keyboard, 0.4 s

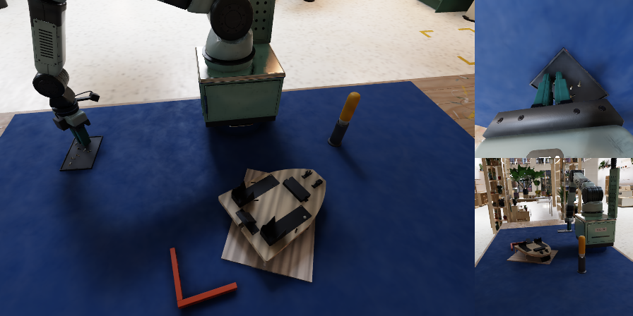R -515 617 611, -3 100 -4, 86 1 -51, 11. Camera 633, 1 75 66, 100 -2 0

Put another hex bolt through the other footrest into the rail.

> x11
